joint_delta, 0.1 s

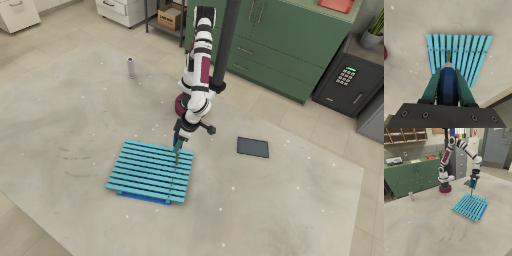R joints -32 24 107 -35 63 96, 341 143 157, 8 -24 -97, 94 33 0, 34. Camera 809 435 902, -59 -30 -75, -54 84 9

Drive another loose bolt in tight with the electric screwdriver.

R499497504500496503466
